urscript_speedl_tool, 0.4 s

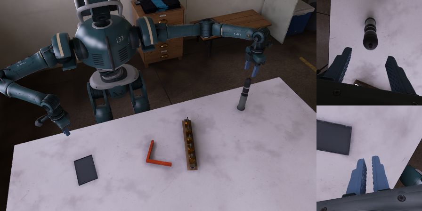R -505 951 751, 1 100 0, -73 1 68, 12. L 442 837 1030, -3 100 0, 29 1 -96, 58. Base. Camera 1123, -4 72 69, 100 5 0

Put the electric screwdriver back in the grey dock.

halt
